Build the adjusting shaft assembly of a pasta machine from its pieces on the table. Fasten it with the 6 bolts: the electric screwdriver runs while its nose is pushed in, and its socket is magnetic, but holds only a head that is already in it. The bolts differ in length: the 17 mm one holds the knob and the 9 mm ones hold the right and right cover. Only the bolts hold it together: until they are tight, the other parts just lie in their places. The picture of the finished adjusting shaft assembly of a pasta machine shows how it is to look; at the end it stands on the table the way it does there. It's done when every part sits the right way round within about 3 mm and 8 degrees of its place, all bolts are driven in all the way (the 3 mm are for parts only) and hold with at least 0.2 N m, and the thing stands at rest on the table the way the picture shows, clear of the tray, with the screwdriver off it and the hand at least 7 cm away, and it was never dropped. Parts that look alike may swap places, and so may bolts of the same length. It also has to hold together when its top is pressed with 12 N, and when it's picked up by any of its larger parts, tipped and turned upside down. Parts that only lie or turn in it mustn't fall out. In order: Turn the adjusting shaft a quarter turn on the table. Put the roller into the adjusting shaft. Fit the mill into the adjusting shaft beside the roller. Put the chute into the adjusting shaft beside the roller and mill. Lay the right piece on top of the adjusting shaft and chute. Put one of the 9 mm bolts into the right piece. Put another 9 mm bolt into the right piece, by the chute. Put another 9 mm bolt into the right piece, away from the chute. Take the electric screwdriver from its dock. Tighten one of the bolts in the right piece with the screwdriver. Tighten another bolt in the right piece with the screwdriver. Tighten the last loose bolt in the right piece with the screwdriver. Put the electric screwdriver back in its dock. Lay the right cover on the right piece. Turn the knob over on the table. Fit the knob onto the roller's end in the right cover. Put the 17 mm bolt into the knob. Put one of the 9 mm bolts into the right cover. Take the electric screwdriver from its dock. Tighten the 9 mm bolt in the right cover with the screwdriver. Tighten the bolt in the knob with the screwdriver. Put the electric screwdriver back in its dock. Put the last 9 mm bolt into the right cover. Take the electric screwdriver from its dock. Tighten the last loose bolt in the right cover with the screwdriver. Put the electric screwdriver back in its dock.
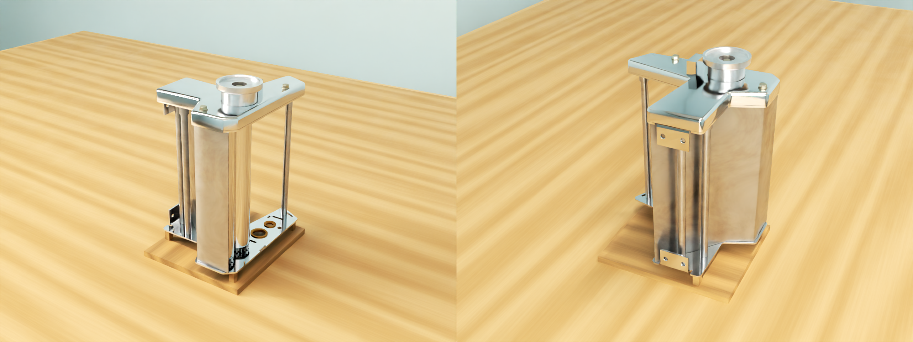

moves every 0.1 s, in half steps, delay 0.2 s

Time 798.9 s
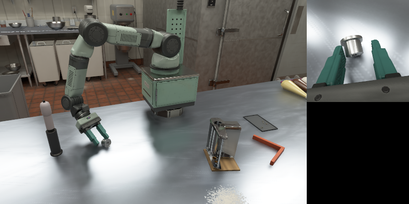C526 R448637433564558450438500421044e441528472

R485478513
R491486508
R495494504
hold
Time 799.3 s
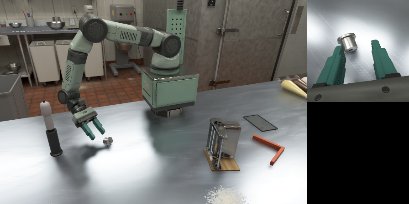C526 R444632437564558450438500421044e441524474

hold
hold
hold
hold
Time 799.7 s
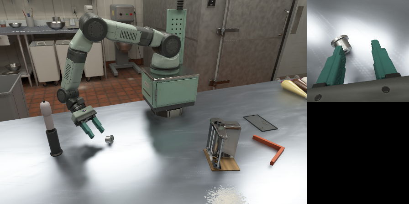C526 R444631437564558450438500421044e441524474

hold
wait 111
R500500503500498500500
R498500504501492502500
R498500507501484502500
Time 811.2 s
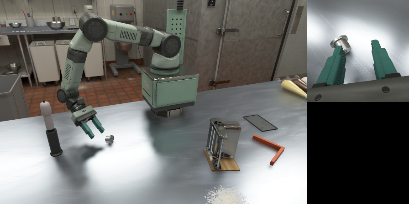C526 R444631437564558450438500421044e441524474

R498500510501476502500
R496500514501470502500
R496500517501466502500
R496500514500468500500
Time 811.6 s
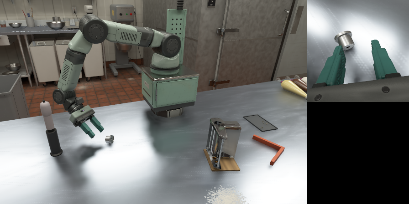C526 R443631439570559460450500413044e441525472

R498500513499472498500
R498500510499478496500
R498500507499486496500
hold
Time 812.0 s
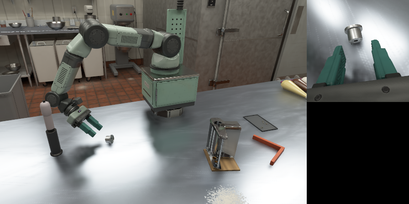C526 R442631442577559477471500404044e442529469

R500500500500498500500
hold
hold
hold
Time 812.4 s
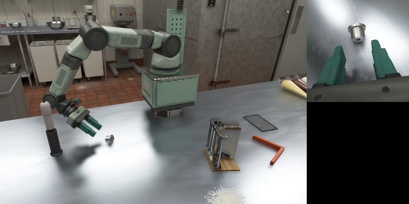C526 R442631443579558480475500403044e442532469

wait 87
R500500500500500500508
R500500500501500502500
R502498499501500504500
R503496495503500510500
R506494492509498516500
R509490489511498522500
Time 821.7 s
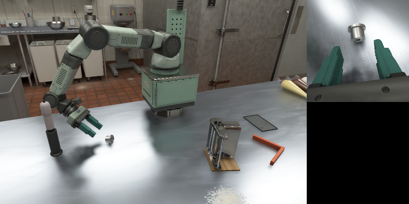C526 R442631443578560480475501403052e442531468

R511488485513498528500
R511488485516498531500
R513488484516498534500
R514490488516498534500
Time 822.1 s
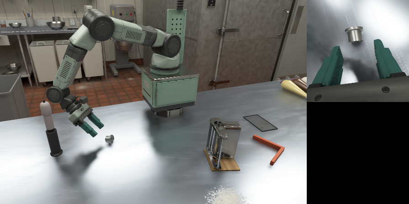C526 R444629440566574487476505403052e449521463

R515492490516498534500
R515496490513498534500
R516498491513498537500
R516498494513498537500
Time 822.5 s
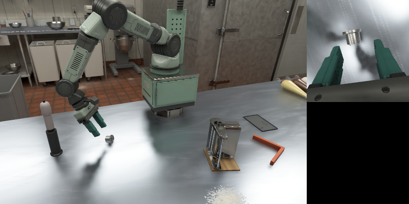C526 R447627437545589497475510404052e463509455

R517498496510498536500
R517498496508498535500
R519498497508498535500
R520498499508498538500
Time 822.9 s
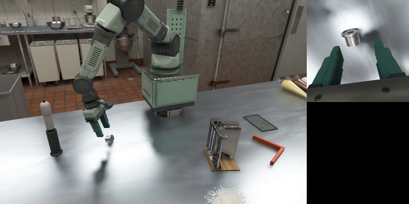C526 R451627436519598505474510404052e478501449

R520498502505498537500
R521498503505496537500
R521498506503496537500
R521498506501496536500
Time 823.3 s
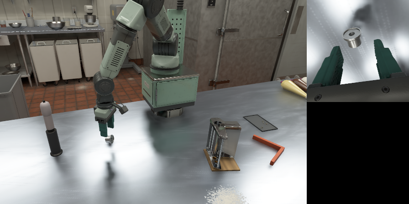C526 R455626436492599510473508404052e496497443

R518496509502496533500
R514496507501498526500
R510496505500498518500
R505498503501498510500
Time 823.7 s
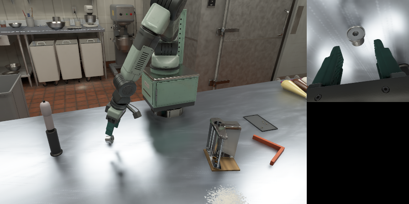C526 R459626438467594510475502403052e515499439

R503500503501500504500
hold
hold
hold
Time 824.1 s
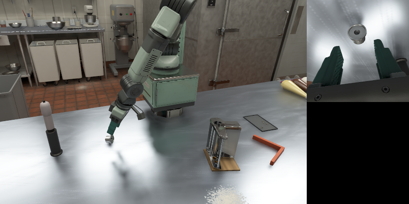C526 R460625438461591510475500403052e522500438

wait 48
R500502500
R502510499
R502518499
R500526500
R498534501
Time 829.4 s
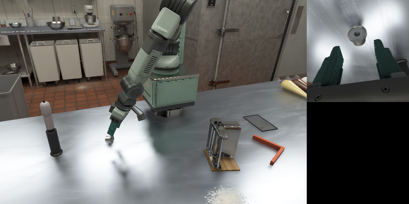C526 R460627438461592510475500403052e522501437

R494540500
R493542501
R493536501
R493526501
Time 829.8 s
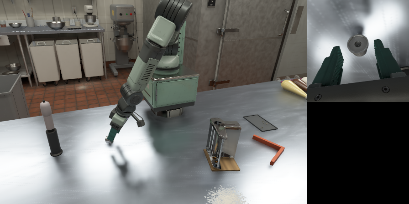C526 R459634438461591511475501403052e518506434

R493518501
R494512502
R497506503
R498504501
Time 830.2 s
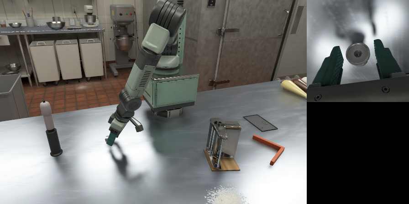C526 R457640439461591511475501403052e513511432

hold
hold
R500498500500500500460
R500498500500500500460
R500500500500500500460
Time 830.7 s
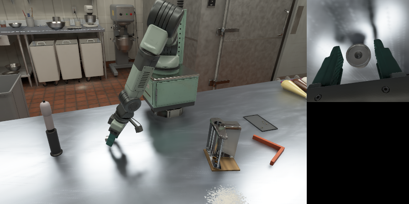C526 R457641439461592510475501403052e512512432

R500500500500500500460
R500500500500500500490
R500500500500500500490
R500500500500500500490
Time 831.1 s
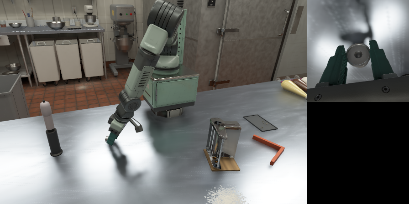C526 R457640439461591511475501403038e512511432

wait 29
R500496500
R502490499
R502484499499502496500
R499480498497506490500
R499478498496510485500
R497480497493512480500
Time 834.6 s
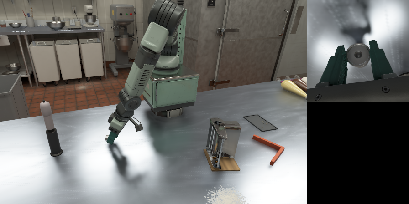C526 R457638439462592510475500403038e512509433

R499486496492514472500
R499488496490516469500
R498488494490518469500
R496490495490518469500
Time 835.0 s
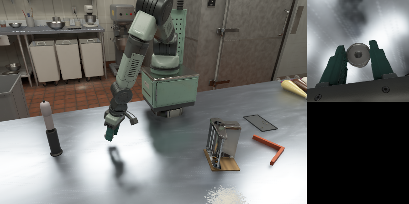C526 R457635438477597509466501406038e501502439

R496492498488516468500
R497492500487516469500
R499492498487516469500
R499496498487516469500
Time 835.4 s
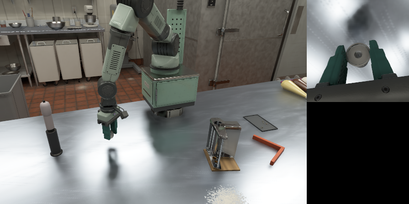C526 R457633437501600503455503411038e484498447

R499498498487516469500
R497500500487516469500
R497500500487516469500
R498500501485514470500
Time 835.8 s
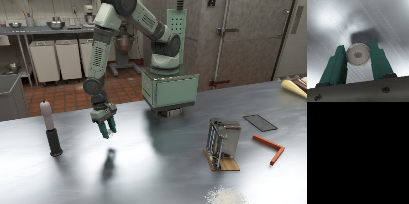C526 R457632437523597492445506416038e470499456

R498502501485516470500
R497502503485516470500
R498500501484516472500
R497500503484514475500
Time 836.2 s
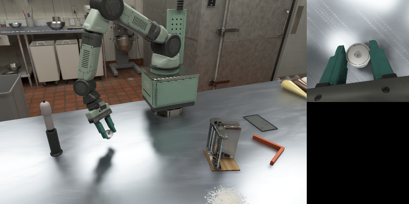C526 R456632437542588478438511423038e457504464

R498502504485514473500
R500508503489512478500
R500512500491508484500
R498514501494504492500
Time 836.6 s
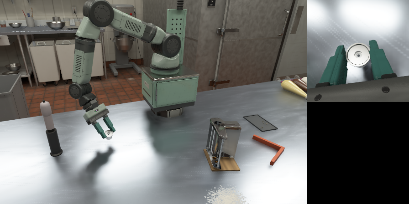C526 R456632437556575464432516428038e447511472

R500514503497502497500
R500512500
R500506500
R498500501500500500500
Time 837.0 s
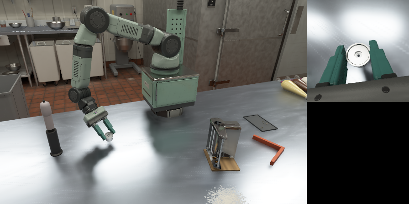C526 R456635438560568458430518430038e442517475

R498500501
hold
hold
hold
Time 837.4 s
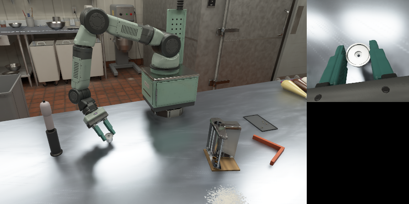C526 R456635438560568458430518430038e442518475

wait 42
R500502500
R500506500
R499508498
R500508497
R502508499
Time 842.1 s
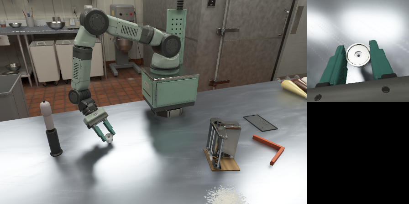C526 R456636438560568458430518430038e442518475

R500508500
R500500500
hold
hold
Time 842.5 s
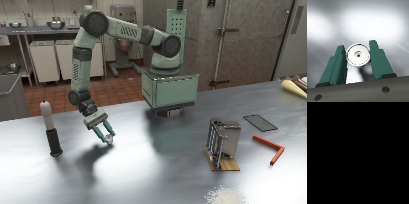C526 R456637437560568458431518430038e442520475

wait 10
R500500500500500500514
R500500500500500500512
hold
hold
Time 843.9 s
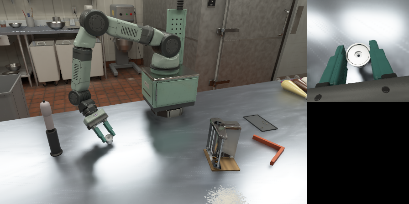C526 R456637437560568458430518430043e442519475

hold
R498496501
R498492501
R497486503
R495480504
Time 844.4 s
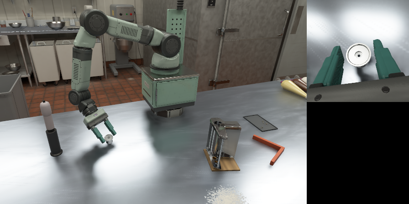C526 R456637438560568458430518430050e442519475

R494472505
R494466505
R495464504
R496468501
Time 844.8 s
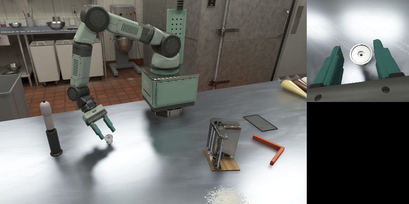C526 R455632438560568458430518430050e443515476

R497476500
R500484500
R500492500
hold
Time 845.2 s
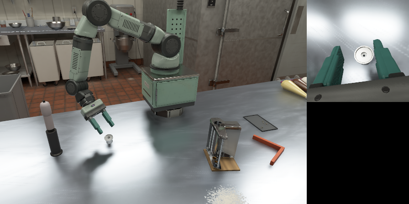C526 R454626439560568458430518431050e445510477

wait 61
R500500500500500500503
hold
R502500499501496502500
R504498499504490505500
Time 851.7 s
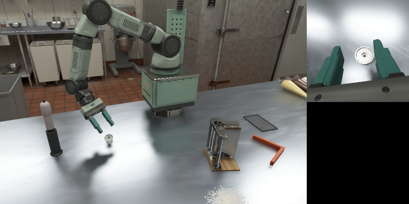C526 R454625439560568458430518430050e445509477

R504498499504486507495
R506500498506478510500
R506502498509472513500
R507502496509470516500
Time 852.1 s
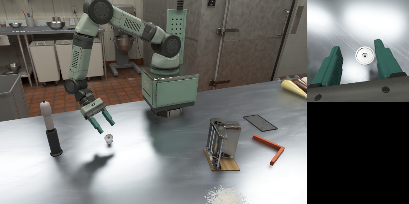C526 R455625439560572464436517425053e447508475

R509502498509470516500
R506502498510468515500
R506502498510468515500
R506502498509468516500
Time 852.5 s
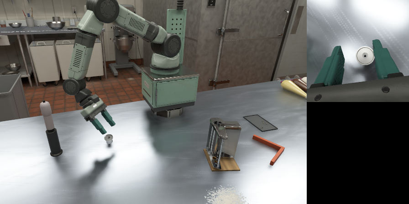C526 R456625438557580483452516414048e454505467

R506504498509466516500
R506508498510468518500
R504510499510470518500
R504512499510470515500
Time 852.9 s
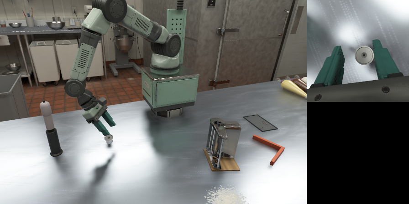C526 R457626438549587502473517405048e462504459

R503512497509472513500
R504510499506476510500
R502506499505482509500
R502504499504490505500
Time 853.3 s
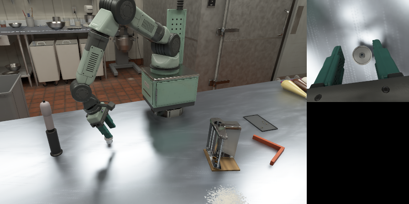C526 R458628437537591517492522403048e471505451

hold
R498502501501498502500
hold
R500500500500500500500
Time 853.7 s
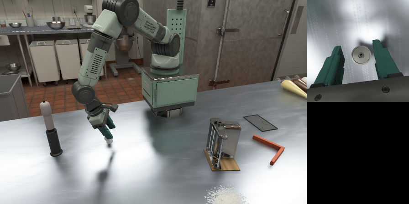C526 R458629437533592521497524403048e474505448

hold
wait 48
R493504501
R486508502
R481516503500498500500
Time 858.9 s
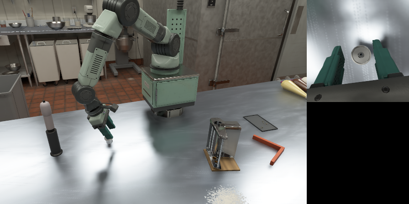C526 R458629437533592522497524403048e474505448

R484522503
R491526505
R497528505
R502524506
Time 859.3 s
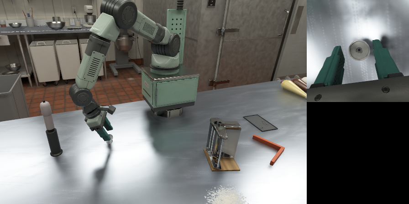C526 R455632438533592522498524403048e472509448

R505518503
R504510502
hold
hold
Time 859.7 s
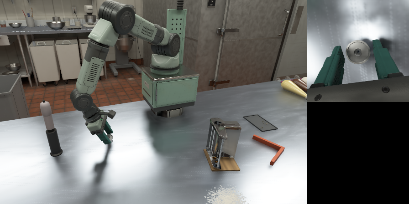C526 R455637439533592522498524403048e470512447

R502500499500498500460
R500500500500498500460
R500500500500500500460
hold
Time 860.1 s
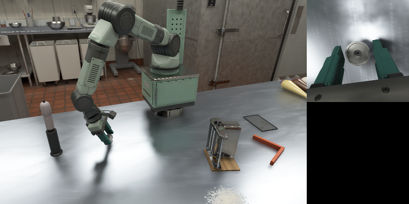C526 R455638439533592522499524403048e470513447

R500500500500500500462
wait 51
R500498500
R504492499
R512482495499496498500
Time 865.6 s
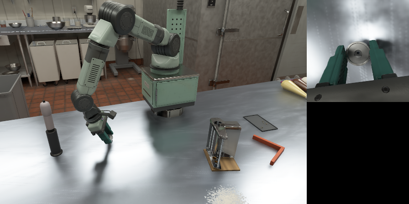C526 R455638439533592522499524403038e470513447

R524472488499492498500
R541468481500486497500
R560464475499480496500
R576462469498474494500
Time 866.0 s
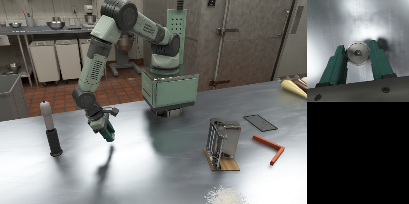C526 R459633437532592523503523403038e472510447

R585460464498472494500
R585464464499472493500
R583466469499472493500
R583466469498472494500
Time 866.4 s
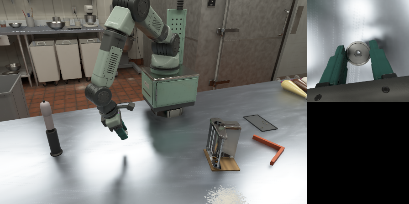C526 R475625430531591528523521405038e483502445

R586464469496472495500
R585462473496472495500
R589460475496470495500
R584462479496472495500
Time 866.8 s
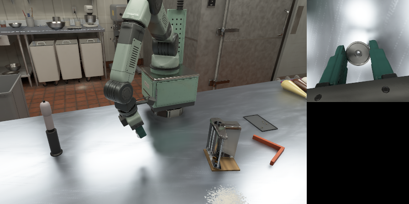C526 R494618424528590532543518412038e495497444

R585462480496472495500
R585462480495472497500
R585462480495472497500
R587460482493472495500
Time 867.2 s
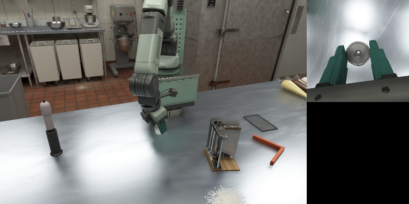C526 R512609419523591535562514423038e507491445

R587462482493474495500
R588460483492472496500
R588462486493472498500
R589462487492472496500
